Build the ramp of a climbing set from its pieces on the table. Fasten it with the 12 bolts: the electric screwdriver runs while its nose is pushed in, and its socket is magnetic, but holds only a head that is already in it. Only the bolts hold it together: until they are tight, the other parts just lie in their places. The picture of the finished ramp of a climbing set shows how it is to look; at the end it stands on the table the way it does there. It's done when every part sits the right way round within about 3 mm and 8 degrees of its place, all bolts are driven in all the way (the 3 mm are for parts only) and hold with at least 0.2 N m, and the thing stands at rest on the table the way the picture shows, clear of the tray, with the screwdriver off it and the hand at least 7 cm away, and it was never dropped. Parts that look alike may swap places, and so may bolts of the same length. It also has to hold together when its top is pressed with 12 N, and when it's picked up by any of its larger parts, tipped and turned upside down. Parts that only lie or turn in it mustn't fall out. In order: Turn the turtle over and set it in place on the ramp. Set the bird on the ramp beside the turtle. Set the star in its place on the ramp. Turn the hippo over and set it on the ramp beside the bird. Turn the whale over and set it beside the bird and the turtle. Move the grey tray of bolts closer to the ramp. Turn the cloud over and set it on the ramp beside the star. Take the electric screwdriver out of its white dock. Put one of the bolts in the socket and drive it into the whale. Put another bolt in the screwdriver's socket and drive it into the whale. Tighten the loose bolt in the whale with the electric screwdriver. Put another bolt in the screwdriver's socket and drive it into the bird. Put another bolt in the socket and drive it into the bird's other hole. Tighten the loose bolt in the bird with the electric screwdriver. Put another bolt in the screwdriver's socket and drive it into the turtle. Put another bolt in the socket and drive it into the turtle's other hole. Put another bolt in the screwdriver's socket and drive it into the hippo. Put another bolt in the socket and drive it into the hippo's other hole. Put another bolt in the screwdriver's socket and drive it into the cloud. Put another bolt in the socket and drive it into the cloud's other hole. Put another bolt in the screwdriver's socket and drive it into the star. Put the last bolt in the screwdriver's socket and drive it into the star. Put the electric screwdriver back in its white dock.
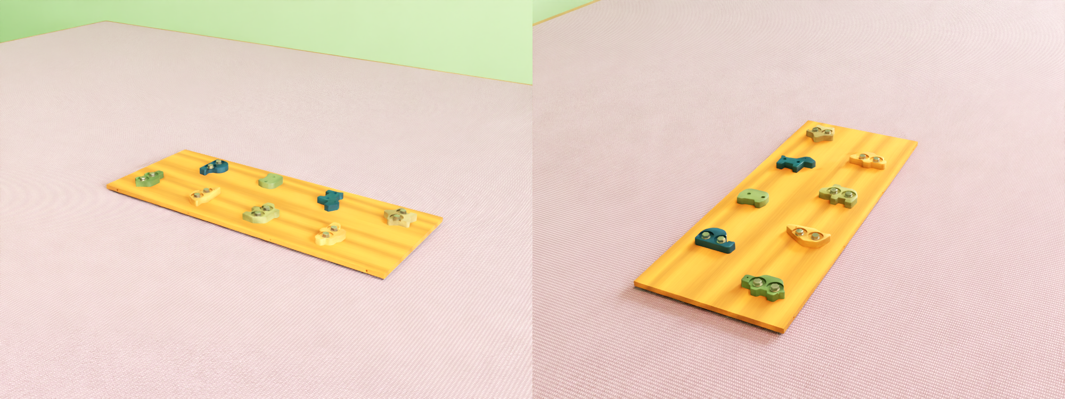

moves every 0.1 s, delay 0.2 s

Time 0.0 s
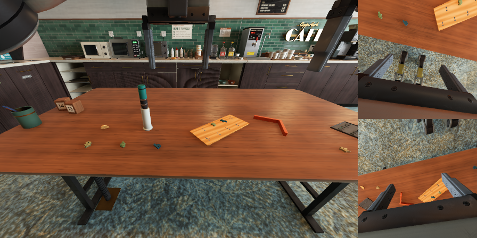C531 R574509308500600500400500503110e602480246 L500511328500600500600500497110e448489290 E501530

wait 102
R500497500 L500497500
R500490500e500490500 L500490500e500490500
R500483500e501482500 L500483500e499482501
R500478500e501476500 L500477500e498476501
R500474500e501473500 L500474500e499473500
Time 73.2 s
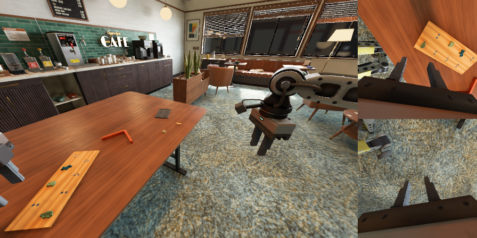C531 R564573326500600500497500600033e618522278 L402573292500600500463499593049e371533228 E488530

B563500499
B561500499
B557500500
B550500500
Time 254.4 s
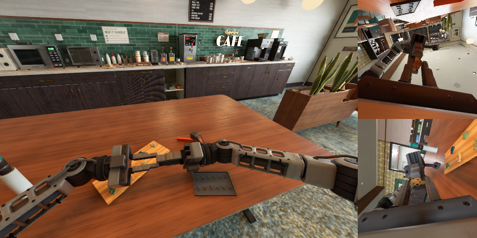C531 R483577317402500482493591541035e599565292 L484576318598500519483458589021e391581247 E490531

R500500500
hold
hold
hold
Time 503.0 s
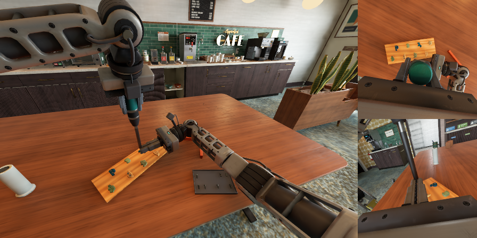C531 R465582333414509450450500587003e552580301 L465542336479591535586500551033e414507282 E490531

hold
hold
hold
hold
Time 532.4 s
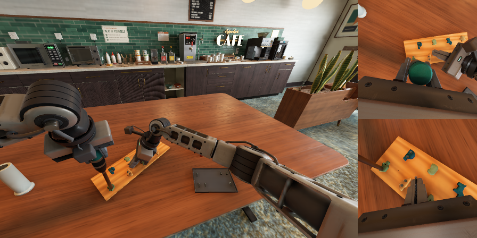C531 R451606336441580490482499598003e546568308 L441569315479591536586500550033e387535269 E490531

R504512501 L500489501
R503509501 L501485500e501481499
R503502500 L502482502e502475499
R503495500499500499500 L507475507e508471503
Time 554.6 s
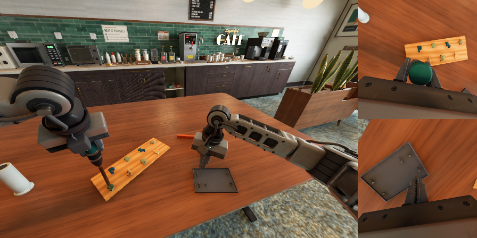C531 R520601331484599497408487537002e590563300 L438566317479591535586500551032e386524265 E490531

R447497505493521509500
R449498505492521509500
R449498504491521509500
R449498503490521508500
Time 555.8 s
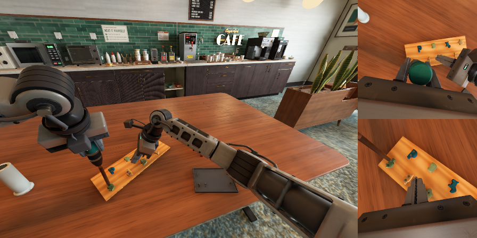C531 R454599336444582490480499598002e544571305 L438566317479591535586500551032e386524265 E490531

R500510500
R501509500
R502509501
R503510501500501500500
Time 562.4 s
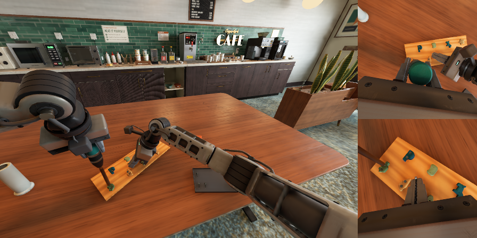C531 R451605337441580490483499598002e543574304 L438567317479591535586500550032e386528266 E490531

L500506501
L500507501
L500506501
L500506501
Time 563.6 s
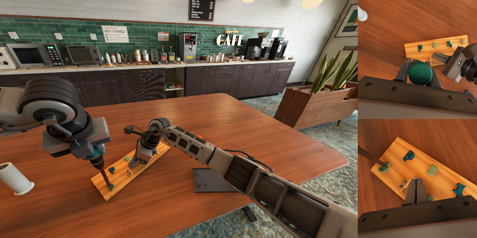C531 R451606337441580490483499598002e543574304 L438569317479591536586500551032e385529266 E490531

hold
hold
L500509501
hold
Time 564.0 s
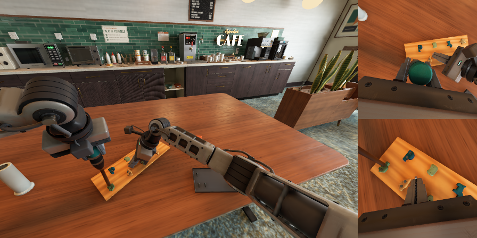C531 R451606337441580491483499598002e543574304 L438569317479591536586500551032e385529266 E490531

hold
hold
hold
hold
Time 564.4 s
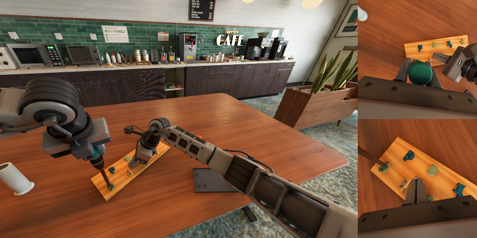C531 R451606337441580491483499599002e543574304 L438569317479591536586500551032e385529266 E490531

hold
hold
hold
hold
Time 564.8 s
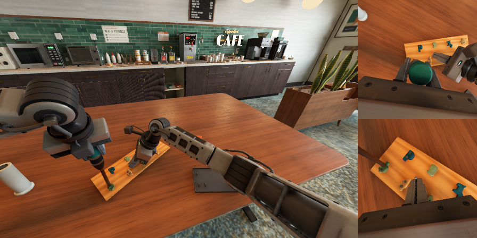C531 R451606337441580491483499599002e543574304 L438569317479591536586500551032e385529266 E490531

hold
hold
hold
hold
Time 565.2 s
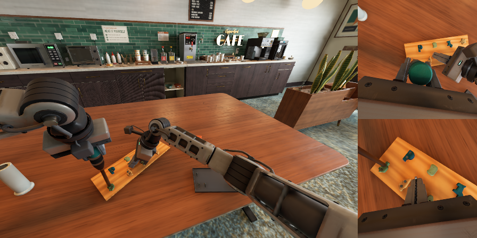C531 R451606337441580491483499599002e543574304 L438569317479591536586500551032e385529266 E490531

hold
hold
hold
L499507501
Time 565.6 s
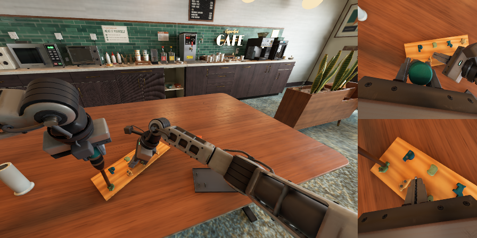C531 R451606337441580490483499599002e543574304 L438570317479591536586500551032e385529266 E490531

hold
hold
hold
hold
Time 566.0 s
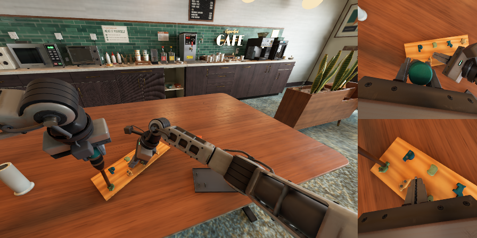C531 R451606337441580490483499599002e543574304 L438570317479591536586500551032e385529266 E490531

hold
hold
hold
hold
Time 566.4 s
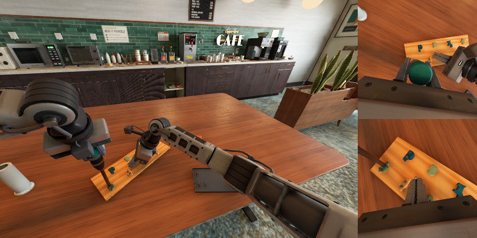C531 R451606337441580490483499599002e543574304 L438570317479591536586500551032e385529266 E490531

hold
Le503532506
hold
hold
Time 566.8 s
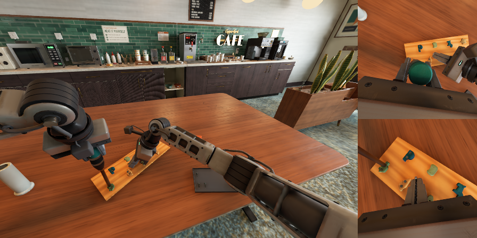C531 R451605337441580491483499599002e543574304 L438569317479591536586500551032e385529266 E490531

hold
hold
hold
hold
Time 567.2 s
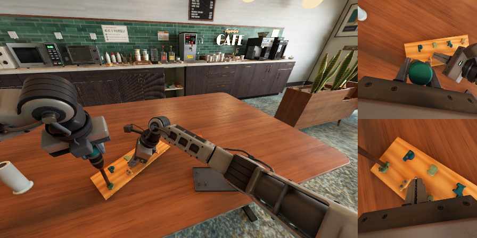C531 R451604337441580490483499598002e543574304 L438568317479591536586500551032e386535267 E490531

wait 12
L500504501
L500500501e500495500
Re499501499 L500496501
L500495501e500490499
L500491501
R503509501 L499487501e500485499
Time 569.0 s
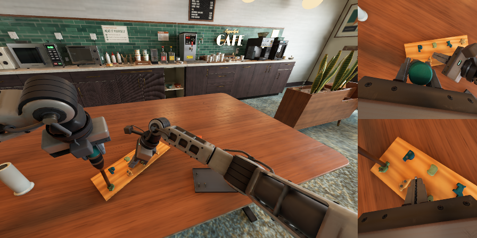C531 R451605337441580490483499598002e543574304 L438568317479591536586500551032e386535267 E490530

R504505501e500498501 L501484502e501480499
R504498501 L503478504e504473499
R503489500499498501500 L512473509e513471507
R499479498497496507500 L524470516e524467516
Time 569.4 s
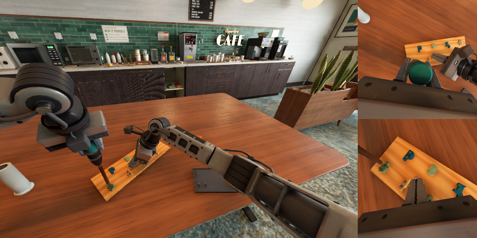C531 R451605336442581490483500598002e543574304 L438563317479591535586500551032e386528266 E490530

R504476499493493515500 L533473522e532469522
R514473500490488525500 L537476525e537470521
R524474502488486531500 L536478526
R532477503487487534500 L534478525
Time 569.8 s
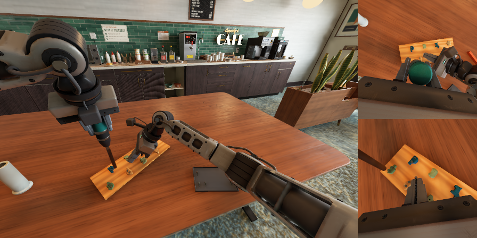C531 R452596336434573482477503597002e545573304 L448550324479591535586500551032e396513272 E490531

R533480502487488534500 L527481520
R530483500489489531500 L518487513
R515489496493493522500 L509493506
R498497493497497509500
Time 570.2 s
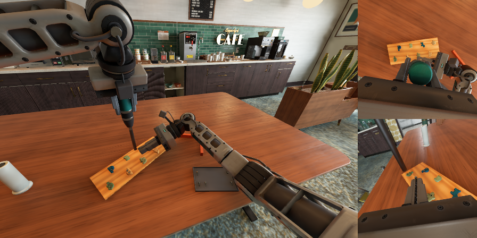C531 R465586337414529457456504590002e551580301 L462541334479591535586501551032e412505280 E490531

R492501493499499502500 L501499500
R495501496
hold
hold
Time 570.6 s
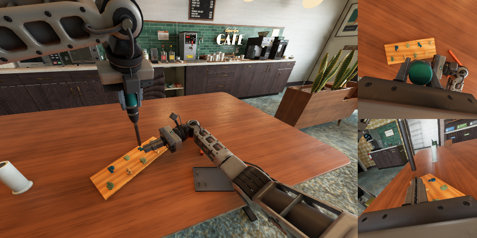C531 R467583335414508450450500587002e550582299 L465539336479591535586500550032e415505281 E490531

hold
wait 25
R499499500
R497497498
R495495497
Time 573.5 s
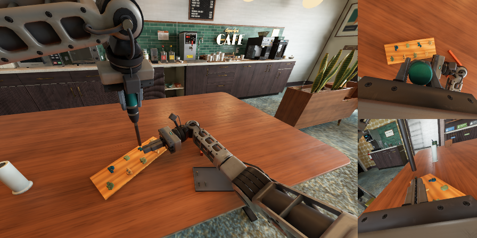C531 R467583335414508450450500587002e549582299 L465539336479591535586500550032e415505281 E490531

R496495497
R498494499
R499493500
R500493500
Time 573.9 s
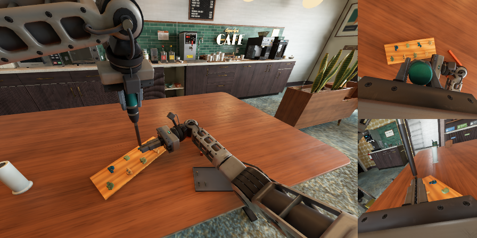C531 R465581334414509450450500587002e549582299 L465539336479591535586500550032e415505281 E490531

R500494500
R500493500
R500492500
R500493500
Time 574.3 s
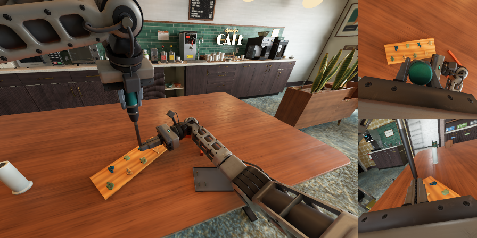C531 R465579334414509450450500587003e549582299 L465539336479591536586500551032e415504281 E490531

hold
hold
hold
hold
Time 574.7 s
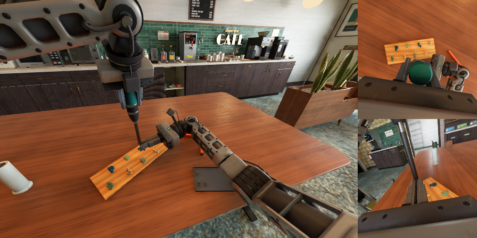C531 R465577334414509451450500587002e550581299 L465538336479591536586500551032e415504281 E490531

hold
hold
hold
hold
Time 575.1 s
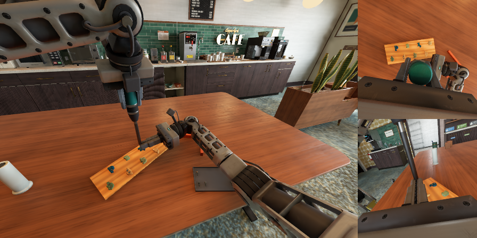C531 R465577334414509451450500587003e550581299 L465538336479591536586500551032e415504281 E490531

Re506495504
hold
hold
hold
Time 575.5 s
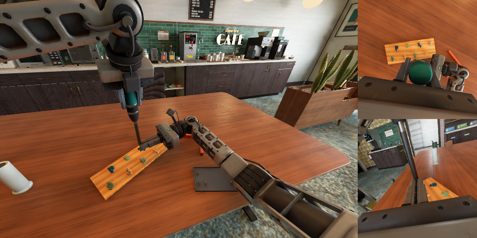C531 R465578334414509451450500587003e551581300 L465538336479591536586500551032e415504281 E490531

hold
hold
hold
hold
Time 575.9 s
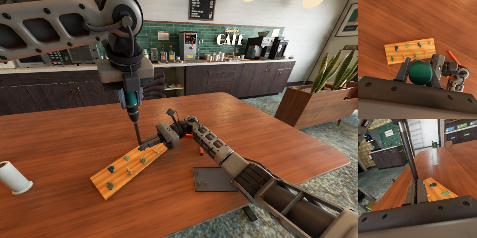C531 R465577334414509451450500587003e551580300 L465538336479591536586500551032e415504281 E490531

hold
hold
hold
hold
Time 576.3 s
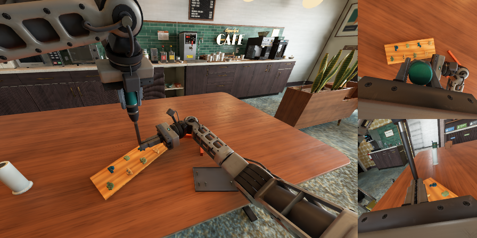C531 R465577334414509451450500587003e551580300 L465538336479591536586500551032e415504281 E490531

hold
hold
hold
hold
